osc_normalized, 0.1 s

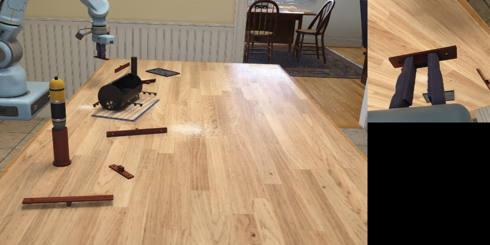R 415 139 135, 0 0 -100, -78 63 0, 17. Base. Camera 819 -1666 488, -2 94 -34, 100 3 3

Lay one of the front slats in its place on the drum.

[-0.001, -0.131, 0.032, -0.001, 0.005, 0.024, 0.60, 0.000, 0.000, 0.000]
